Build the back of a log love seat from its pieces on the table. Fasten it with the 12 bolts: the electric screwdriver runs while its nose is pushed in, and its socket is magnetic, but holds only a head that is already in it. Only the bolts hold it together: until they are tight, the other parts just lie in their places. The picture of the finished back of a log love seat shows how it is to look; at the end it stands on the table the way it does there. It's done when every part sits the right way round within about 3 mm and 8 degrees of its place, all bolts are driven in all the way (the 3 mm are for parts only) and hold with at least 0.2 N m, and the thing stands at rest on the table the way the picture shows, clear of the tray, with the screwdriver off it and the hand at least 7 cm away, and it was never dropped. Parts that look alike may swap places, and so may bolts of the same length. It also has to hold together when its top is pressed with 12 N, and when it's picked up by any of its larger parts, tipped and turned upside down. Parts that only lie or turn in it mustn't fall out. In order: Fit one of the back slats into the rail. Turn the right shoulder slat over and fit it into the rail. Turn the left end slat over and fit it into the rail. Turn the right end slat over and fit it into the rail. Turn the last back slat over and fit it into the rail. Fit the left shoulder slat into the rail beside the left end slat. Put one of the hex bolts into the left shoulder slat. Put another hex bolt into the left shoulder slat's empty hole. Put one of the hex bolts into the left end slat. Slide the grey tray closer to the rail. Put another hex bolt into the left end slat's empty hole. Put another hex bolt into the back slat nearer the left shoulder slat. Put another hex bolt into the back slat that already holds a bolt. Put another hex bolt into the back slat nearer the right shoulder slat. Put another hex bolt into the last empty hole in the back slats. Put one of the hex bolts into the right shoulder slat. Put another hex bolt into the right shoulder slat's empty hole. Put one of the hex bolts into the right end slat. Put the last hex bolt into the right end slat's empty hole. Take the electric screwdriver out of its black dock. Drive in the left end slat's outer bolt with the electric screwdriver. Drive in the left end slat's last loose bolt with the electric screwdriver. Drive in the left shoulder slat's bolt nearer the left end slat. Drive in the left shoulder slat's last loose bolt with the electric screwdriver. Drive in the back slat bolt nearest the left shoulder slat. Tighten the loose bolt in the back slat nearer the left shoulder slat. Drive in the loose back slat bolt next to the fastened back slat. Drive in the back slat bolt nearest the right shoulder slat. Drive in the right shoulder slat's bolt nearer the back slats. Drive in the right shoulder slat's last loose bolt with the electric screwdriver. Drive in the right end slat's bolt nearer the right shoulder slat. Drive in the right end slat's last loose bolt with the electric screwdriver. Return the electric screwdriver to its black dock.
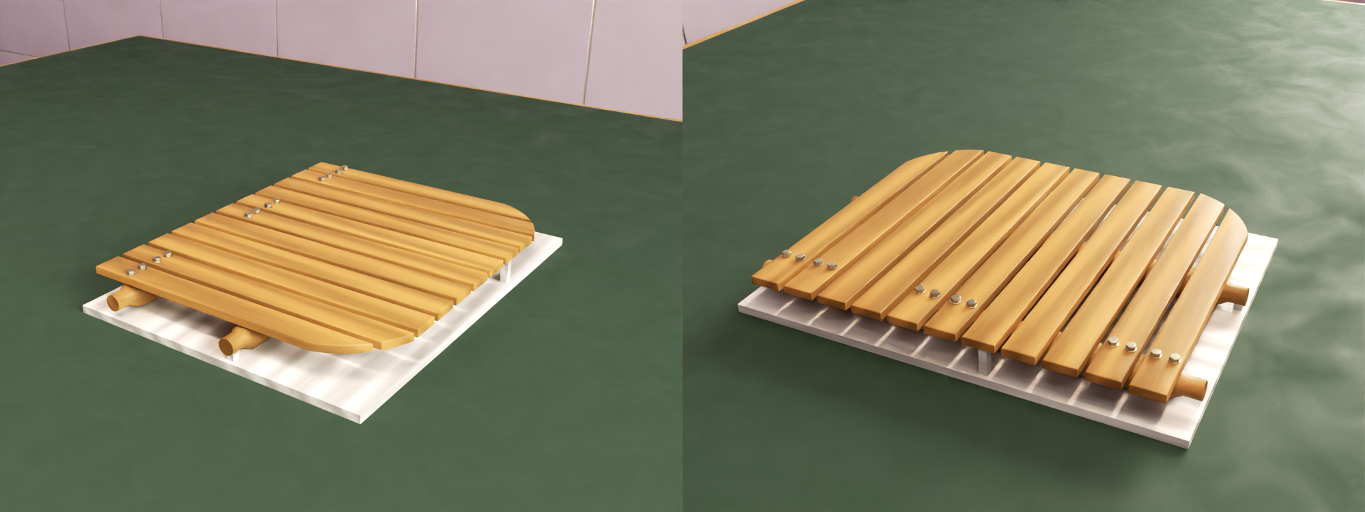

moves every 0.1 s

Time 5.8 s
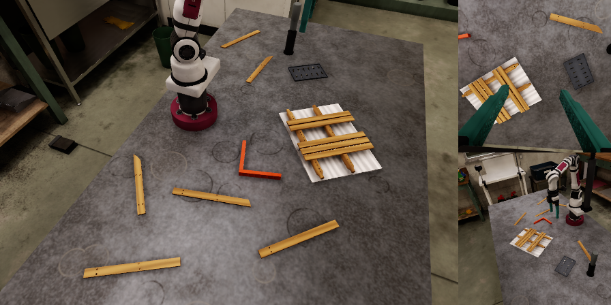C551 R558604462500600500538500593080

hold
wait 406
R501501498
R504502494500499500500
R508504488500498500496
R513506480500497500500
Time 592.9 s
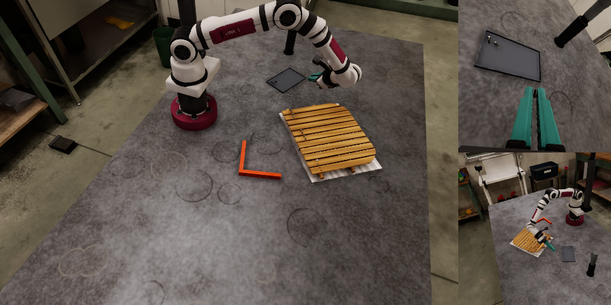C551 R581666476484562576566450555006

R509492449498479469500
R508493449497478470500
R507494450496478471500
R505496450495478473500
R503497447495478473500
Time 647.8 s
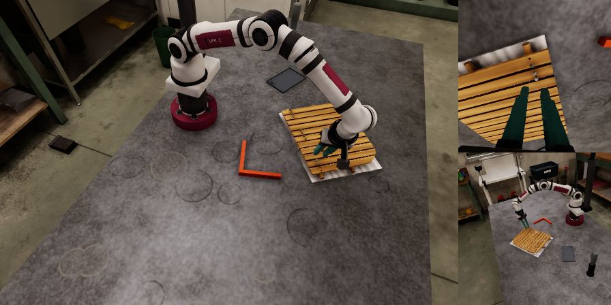C551 R570667385497594533402491515018

R497496544493493514500
R495498547491492514500
R493499547489492514504
R491498547488492513500
R490498546486490512507
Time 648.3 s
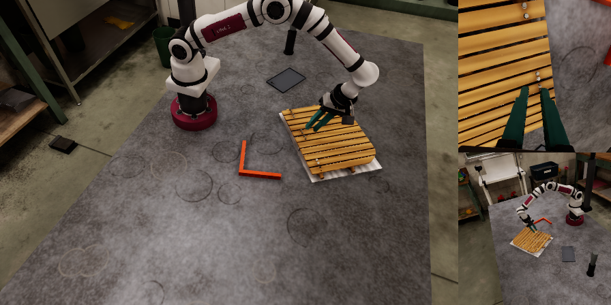C551 R566665412468594510406467505024

R488498544484489510500
R487498543482488508500
R487498543480487505500
R487498543479486502505
R488497542479484499500
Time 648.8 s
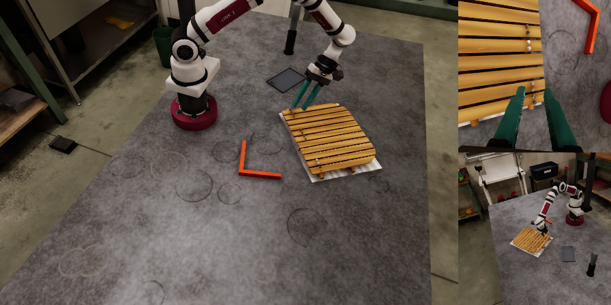C551 R560664436462586466409459497029

R489497542479483496500
R489498543479481492500
R489499544482480489503
R490501545484479487500
R491504545487478485500
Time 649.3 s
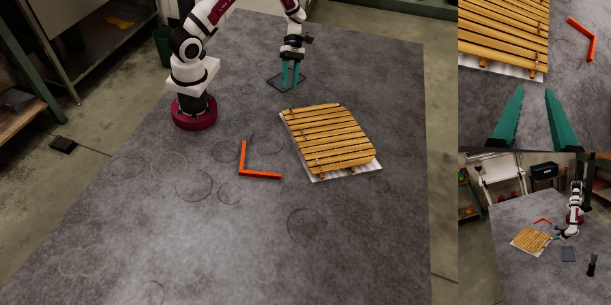C551 R554664460499570429407472474032

R491505545491477484500
R489506545494478484500
R488509545496478484500
R488512542499480486500
R490514536500483489500
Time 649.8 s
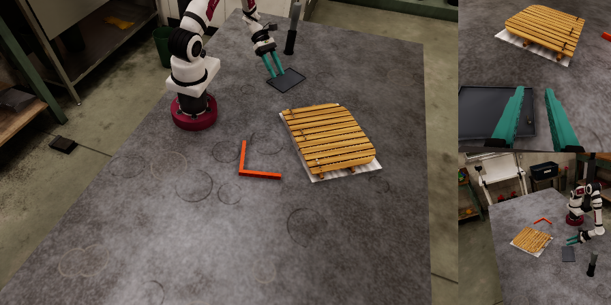C551 R548668483547556432420494440032

R492515526501487493500
R494516517501492496500
R496514510501496498500
R498510504501498499500
R499506500
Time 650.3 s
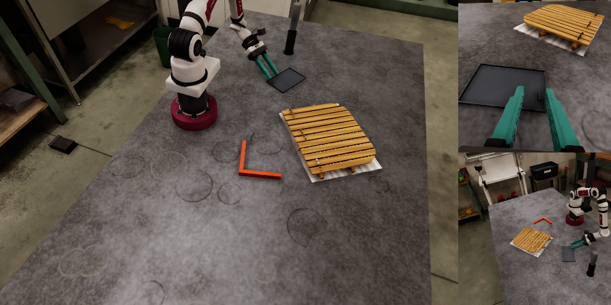C551 R545675490558552438427500432032

R500503499
hold
hold
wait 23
R500500500500500500478
R500501499
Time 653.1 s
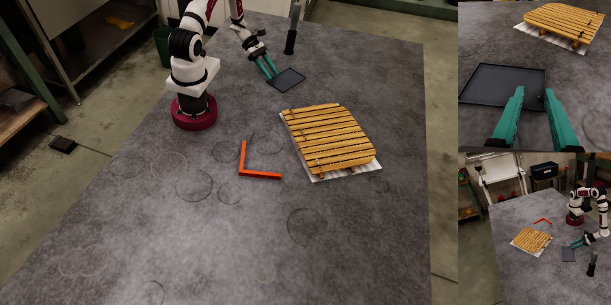C551 R545675490558553438427500432032

R499501498
R499502497
R499502497
R498503496
R498503497
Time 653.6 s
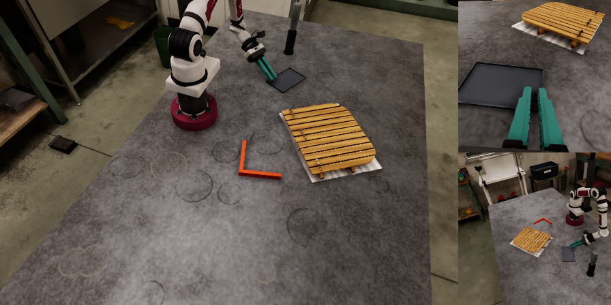C551 R545676489558553438427500432010

R499504498
R500504498
R500503499
R500502500
R501501501
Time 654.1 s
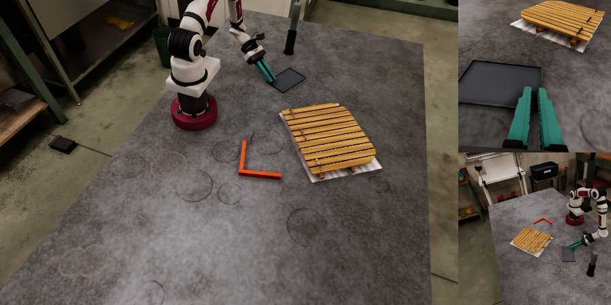C551 R544678488558553438427500432010

R502501501
R502500502
R502500502
R502500502
R502500502
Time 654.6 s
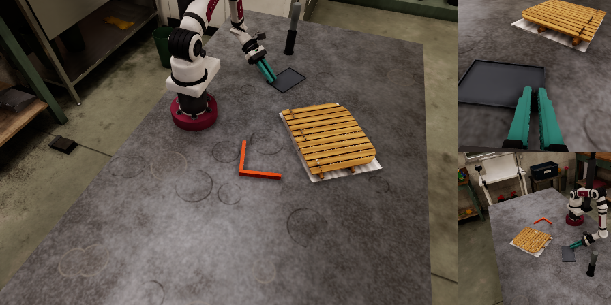C551 R546678489558553438427500432010

hold
R501500501
hold
R500502500
R500503500
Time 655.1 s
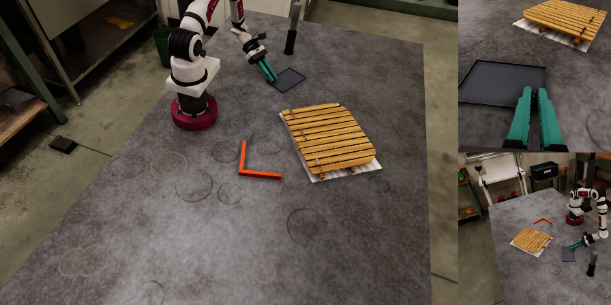C551 R546679489558553438427500432010

R500502500
R500502500
hold
hold
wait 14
R500501500500500500497
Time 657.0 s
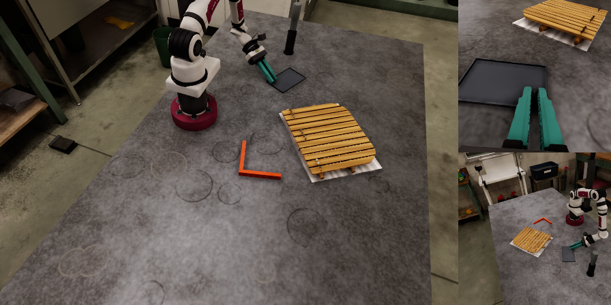C551 R546679489558553438427500432010

hold
hold
hold
hold
R500501500500500500497
hold
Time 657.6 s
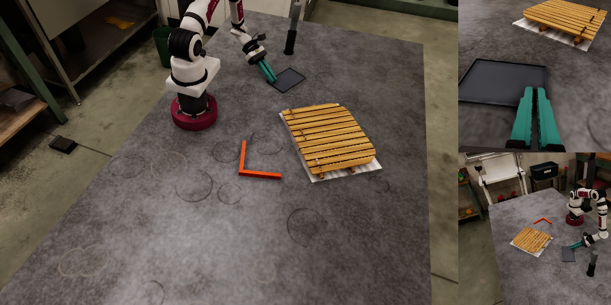C551 R546679489558552438427500432006

hold
R500501500501500501506
hold
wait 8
R500501500500500500490
R500499500
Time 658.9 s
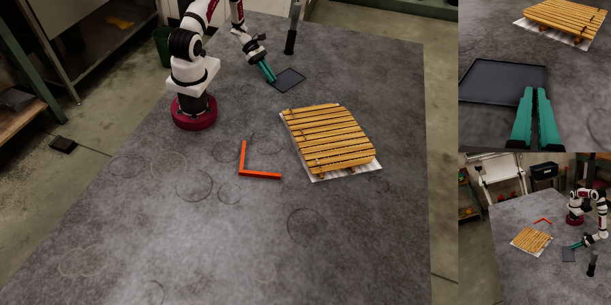C551 R546679489558553438427500432006

R500496500
R500492497500501501500
R502487494500503501500
R505483488499506503500
R508481480499510506500
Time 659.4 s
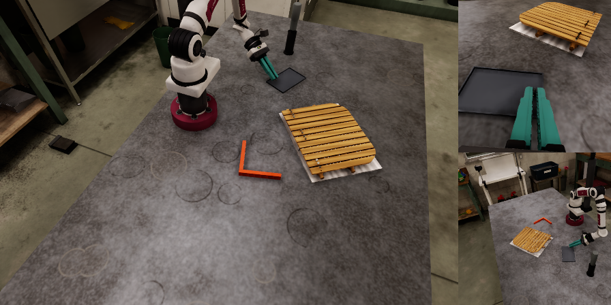C551 R547674486554554436424498435006

R510482470499515509500
R513485462500520512500
R515488457502523514500
R514490453504524516500
R512492452507524516500
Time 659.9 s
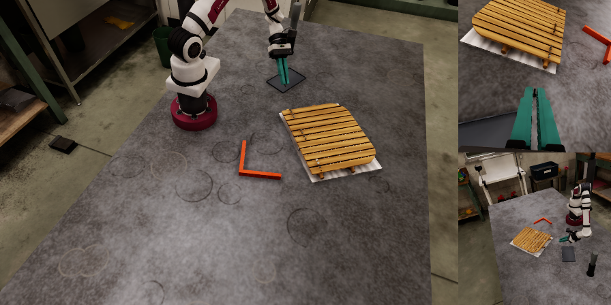C551 R554666466512566426408479466006

R511494453511524516500
R511496453515523515500
R510498453517522513500
R510499453519521510500
R512501455521519506500
